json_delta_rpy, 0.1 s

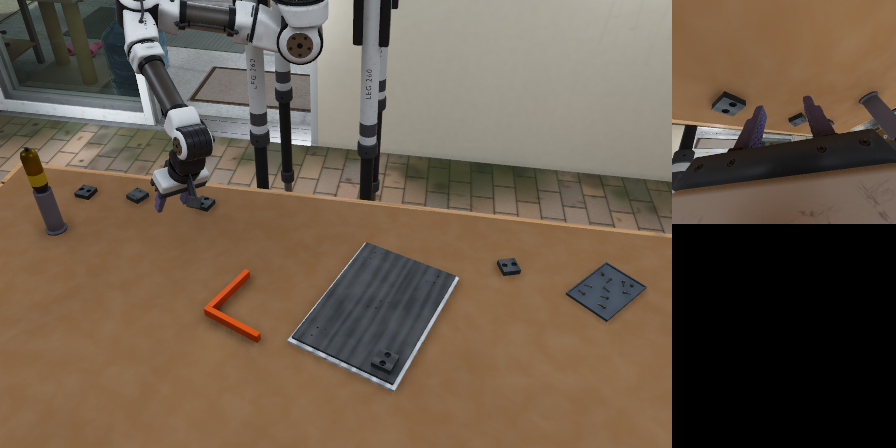R 561 -235 824, -19 -43 -88, 77 -62 14, 52. Base. Camera 1562 315 1671, -75 -13 -64, -18 98 1

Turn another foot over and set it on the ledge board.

{"arm": {"position": {"x": -12.0, "y": -19.3, "z": -2.4}, "rotation": {"roll": -0.5, "pitch": 1.7, "yaw": 2.4}}}
